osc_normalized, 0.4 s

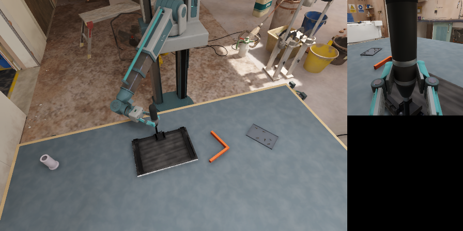R 610 -242 149, 68 74 6, 74 -68 0, 34. Base. Camera 1177 -277 909, -59 14 -79, 27 96 -3

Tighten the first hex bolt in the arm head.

[0.004, -0.003, -0.020, 0.000, 0.000, 0.000, 1.00, 0.000, 0.000, 0.000]
